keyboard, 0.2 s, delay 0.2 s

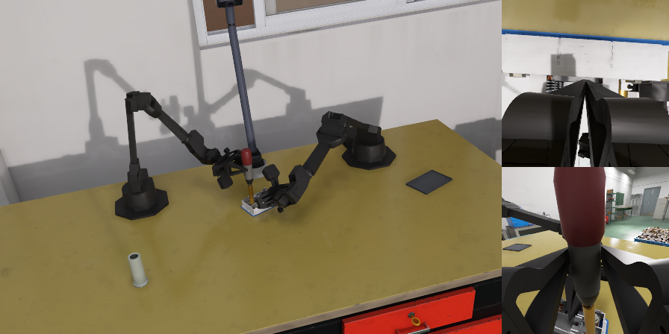R -104 922 1641, 80 -1 -61, -61 -1 -80, 31. L -62 1056 1652, -50 46 73, -82 0 -57, 0. Camera 1095, -5 49 87, 99 10 0

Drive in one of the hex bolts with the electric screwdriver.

R> r3 x10
